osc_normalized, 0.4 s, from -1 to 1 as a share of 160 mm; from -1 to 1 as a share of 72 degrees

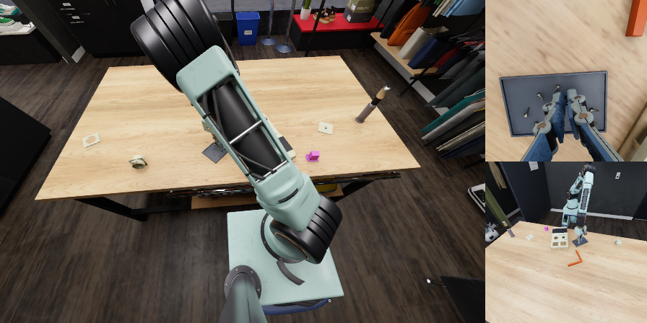R 475 198 783, -1 0 -100, 83 -55 -1, 7. Base. Camera -13 129 1428, 50 -5 -87, -9 -100 0

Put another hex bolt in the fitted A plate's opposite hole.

[-0.004, -0.012, 0.057, 0.000, 0.000, 0.000, 0.89, 0.000, 0.000, 0.000]
